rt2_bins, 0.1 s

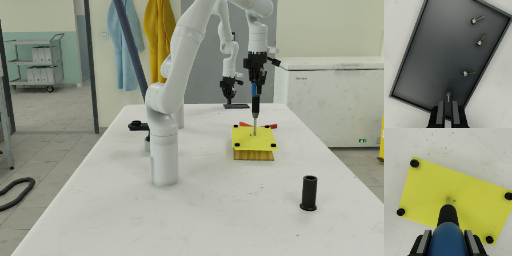R 410 12 1012, 0 1 -100, 24 -97 -1, 37. L 359 738 805, 0 0 -100, 47 -88 0, 6. Camera 166 -1569 1303, -1 96 -28, 100 1 -1

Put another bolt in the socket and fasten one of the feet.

0 128 128 128 128 128 128 255 127 127 127 128 128 128 231
